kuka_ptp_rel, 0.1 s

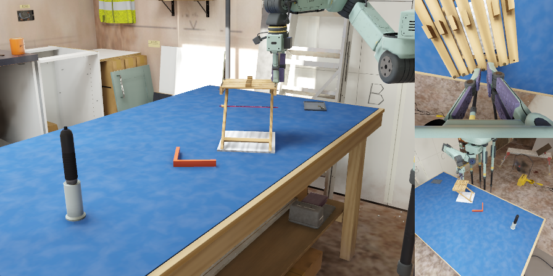R joints 44 120 -77 115 -56 89 63, 593 148 228, -3 0 -100, 19 -98 -1, 12. Torso joints 619. Base. Camera -122 1554 529, 56 -77 -32, -81 -58 -1

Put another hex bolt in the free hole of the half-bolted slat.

PTP_REL {A1 0.03, A2 -0.63, A3 0.97, A4 -0.28, A5 -0.33, A6 1.36, A7 -0.03}
